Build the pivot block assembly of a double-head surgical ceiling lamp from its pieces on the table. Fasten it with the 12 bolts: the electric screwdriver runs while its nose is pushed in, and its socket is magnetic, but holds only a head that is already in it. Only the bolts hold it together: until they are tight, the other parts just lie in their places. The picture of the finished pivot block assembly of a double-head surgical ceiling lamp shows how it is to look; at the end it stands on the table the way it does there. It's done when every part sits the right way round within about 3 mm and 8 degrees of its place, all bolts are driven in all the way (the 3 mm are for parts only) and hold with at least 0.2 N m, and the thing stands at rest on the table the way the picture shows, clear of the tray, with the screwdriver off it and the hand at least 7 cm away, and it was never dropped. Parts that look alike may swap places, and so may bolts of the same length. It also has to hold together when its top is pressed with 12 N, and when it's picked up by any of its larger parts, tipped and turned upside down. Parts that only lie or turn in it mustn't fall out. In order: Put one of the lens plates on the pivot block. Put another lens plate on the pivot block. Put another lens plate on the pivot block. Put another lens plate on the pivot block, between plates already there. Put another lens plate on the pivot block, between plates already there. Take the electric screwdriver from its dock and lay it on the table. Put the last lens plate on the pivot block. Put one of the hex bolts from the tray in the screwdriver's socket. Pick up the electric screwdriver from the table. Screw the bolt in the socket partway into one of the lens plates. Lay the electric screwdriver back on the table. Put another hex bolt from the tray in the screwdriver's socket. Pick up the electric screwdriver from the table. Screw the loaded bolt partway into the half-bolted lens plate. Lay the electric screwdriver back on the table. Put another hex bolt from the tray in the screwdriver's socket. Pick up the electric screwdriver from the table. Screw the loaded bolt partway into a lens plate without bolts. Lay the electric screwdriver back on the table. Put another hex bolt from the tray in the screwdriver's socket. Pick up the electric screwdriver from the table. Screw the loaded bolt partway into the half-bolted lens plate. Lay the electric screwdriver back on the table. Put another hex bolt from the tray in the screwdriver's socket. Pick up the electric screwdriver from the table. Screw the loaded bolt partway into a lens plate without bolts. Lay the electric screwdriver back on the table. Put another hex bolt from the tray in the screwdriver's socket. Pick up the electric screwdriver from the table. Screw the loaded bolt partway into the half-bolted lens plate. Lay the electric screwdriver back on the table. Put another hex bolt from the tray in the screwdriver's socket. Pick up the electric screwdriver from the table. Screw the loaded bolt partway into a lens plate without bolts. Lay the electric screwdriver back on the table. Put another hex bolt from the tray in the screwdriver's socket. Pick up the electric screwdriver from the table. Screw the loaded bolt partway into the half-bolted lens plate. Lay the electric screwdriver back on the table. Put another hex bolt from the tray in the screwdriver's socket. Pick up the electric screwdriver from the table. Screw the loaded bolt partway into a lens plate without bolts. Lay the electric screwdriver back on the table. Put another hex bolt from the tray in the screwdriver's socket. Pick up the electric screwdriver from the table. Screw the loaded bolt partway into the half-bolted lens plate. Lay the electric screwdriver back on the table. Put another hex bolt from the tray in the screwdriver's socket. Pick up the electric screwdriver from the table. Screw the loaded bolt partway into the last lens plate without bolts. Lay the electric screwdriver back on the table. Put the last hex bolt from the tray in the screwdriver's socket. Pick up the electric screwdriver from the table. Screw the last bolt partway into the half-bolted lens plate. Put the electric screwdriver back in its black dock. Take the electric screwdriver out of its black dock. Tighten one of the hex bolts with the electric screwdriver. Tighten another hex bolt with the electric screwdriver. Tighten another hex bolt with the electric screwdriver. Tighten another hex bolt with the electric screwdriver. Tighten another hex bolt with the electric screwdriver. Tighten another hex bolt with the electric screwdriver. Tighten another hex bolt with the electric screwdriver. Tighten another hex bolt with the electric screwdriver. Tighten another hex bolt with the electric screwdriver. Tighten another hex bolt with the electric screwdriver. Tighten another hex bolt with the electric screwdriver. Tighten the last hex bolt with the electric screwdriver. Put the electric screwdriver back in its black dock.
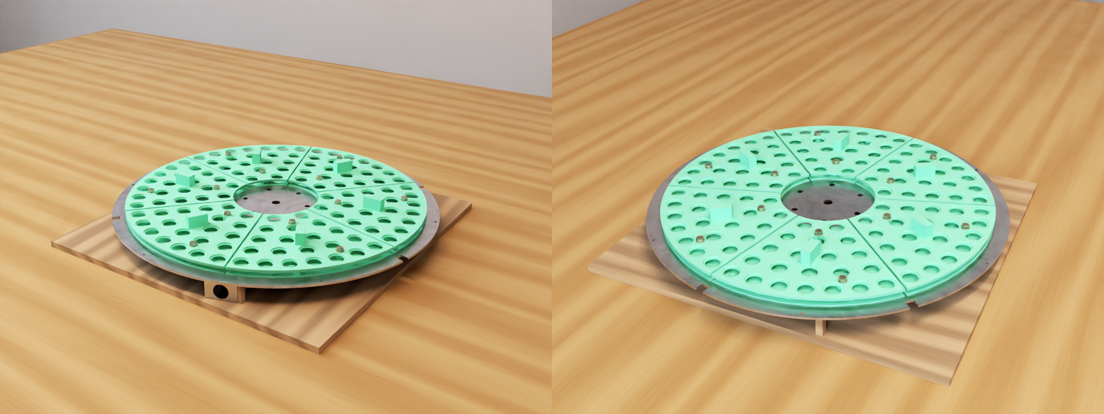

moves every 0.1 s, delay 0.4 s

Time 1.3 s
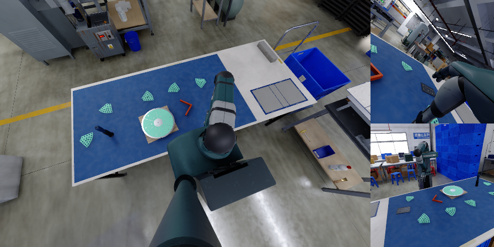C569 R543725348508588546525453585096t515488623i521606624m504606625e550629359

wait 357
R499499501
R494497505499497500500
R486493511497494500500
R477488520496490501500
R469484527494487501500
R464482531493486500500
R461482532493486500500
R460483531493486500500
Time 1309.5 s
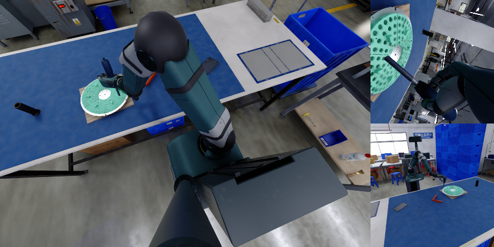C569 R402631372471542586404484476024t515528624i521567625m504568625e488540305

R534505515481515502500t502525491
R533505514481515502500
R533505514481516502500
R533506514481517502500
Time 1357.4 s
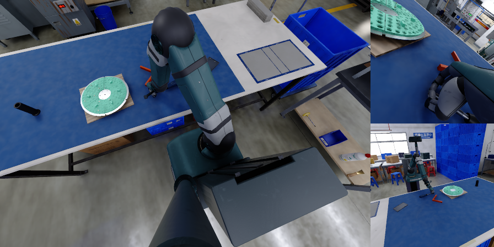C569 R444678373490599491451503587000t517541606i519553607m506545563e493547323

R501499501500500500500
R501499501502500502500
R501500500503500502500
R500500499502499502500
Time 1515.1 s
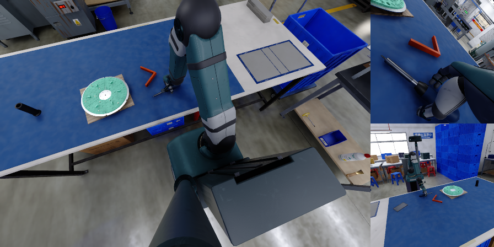C569 R473674384502600501453500588053t515513625i521581625m504581625e506542325

Rt501519496i500487498m500493498
Rt502525494i499483497m500491498
Rt501515497i500489498
Rt502518494i499485496m500494499
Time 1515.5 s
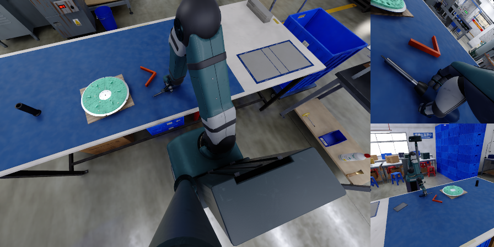C569 R473674384502600501453500588044t515518625i521576625m504577625e506542325

Rt502519494m500494499
Rt502523492i499481494m500491498
hold
Rt502524492i500480494m501490498
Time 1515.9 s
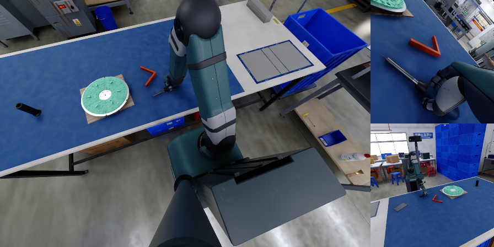C569 R473674384502600501453500588025t516529623i521569625m504570624e506542325

Rm501491498
hold
Rt502525491
Ri499482494
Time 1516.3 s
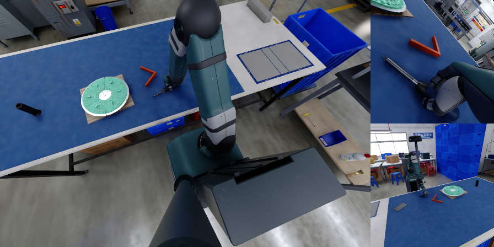C569 R473674384502600501453500588024t515529623i521568625m504569624e506542325

Rt502525491
R500501499499500500500
R500500499
R500494499
R499485499
R497475500501499500500t503525491
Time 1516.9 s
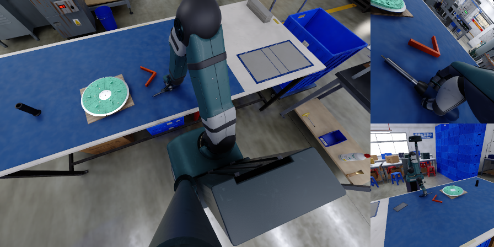C569 R473674384502600501453500588024t516529623i522568625m504568625e507542325

R496468501502498500500
R490467501504494499500
R482469501506490498500
R474472502509486497500
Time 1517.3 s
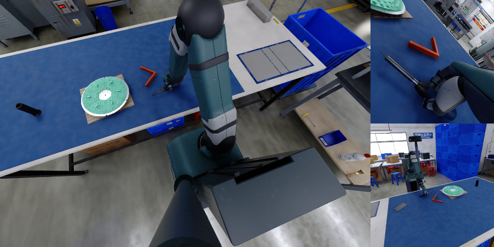C569 R473670384502600500453501588024t515529623i522568625m504569625e507541323

R470474502511484497500
R467477501513482496500
R465477501513482496500
R465479500514482496500
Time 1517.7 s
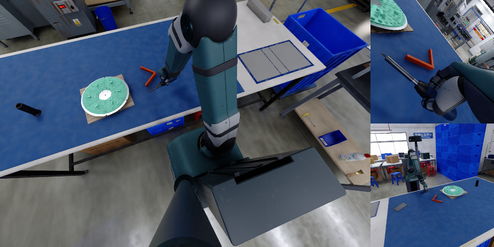C569 R467658384503600507444496583024t515529623i522568625m504569625e510535315

R466481499515483497500
R466483497516483497500
R466485496516483496500
R467486495517483496500
